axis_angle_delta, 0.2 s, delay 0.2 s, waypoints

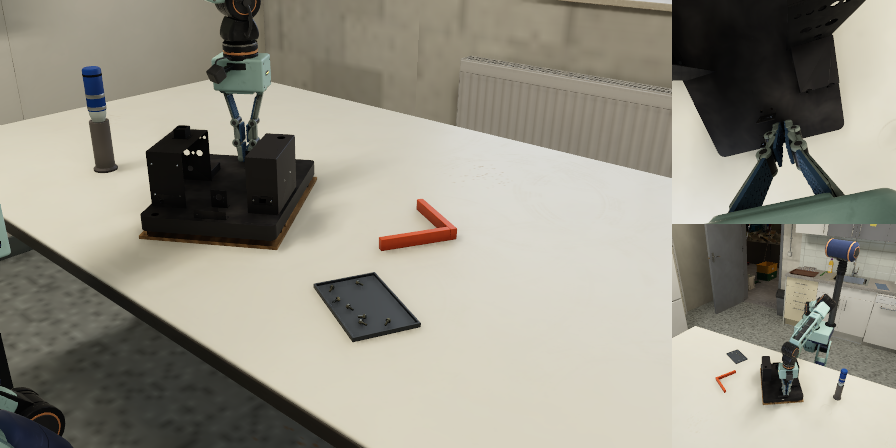R 631 72 62, 1 0 -100, -54 84 -1, 5. Base. Camera -203 -953 514, 66 62 -42, 69 -73 0

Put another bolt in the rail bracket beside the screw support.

position: 0.0 0.1 -0.1; rotation: -0.53 0.75 -0.40 0.4; gripper: 0.6
base: 0.0 0.0 0.0
